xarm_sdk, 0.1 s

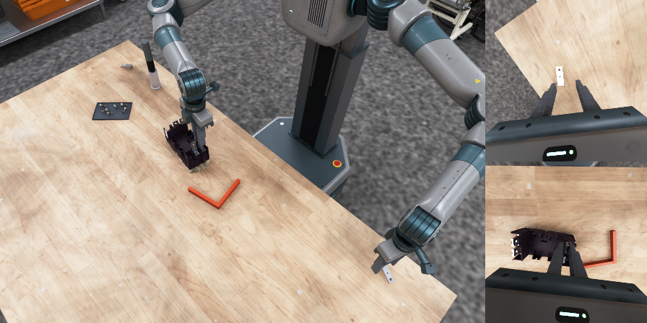R 627 -12 115, 1 0 -100, 13 99 0, 15. L 516 683 56, 0 0 -100, 94 -34 0, 50. Base. Camera 1073 666 1083, -41 -42 -81, -72 69 0
right.set_servo_cartesian([627.0, -11.9, 114.9, -180.0, 0.6, 172.3])
right.set_gripper_position(98)
left.set_servo_cartesian([515.7, 682.6, 55.6, 180.0, 0.1, 70.3])
left.set_gripper_position(333)
base.move(0.0, 0.0, 0.0)

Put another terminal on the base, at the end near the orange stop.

right.set_servo_cartesian([626.9, -12.0, 114.9, -179.8, 0.5, 172.4])
right.set_gripper_position(107)
left.set_servo_cartesian([512.4, 683.4, 51.1, 180.0, 0.2, 69.8])
base.move(-0.1, 0.2, 0.0)
